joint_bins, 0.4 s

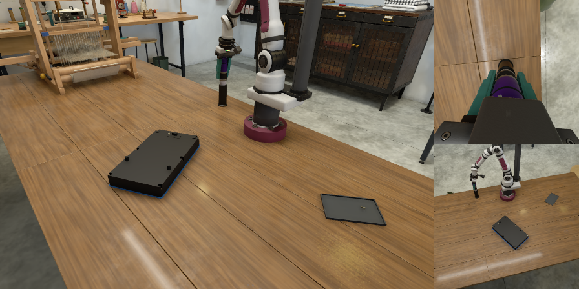R joints 100 10 130 -9 34 -8, -60 -325 146, -3 -18 -98, -98 19 0, 35. Camera 803 615 538, -57 -64 -52, -75 66 1

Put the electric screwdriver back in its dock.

128 129 129 127 125 130 166
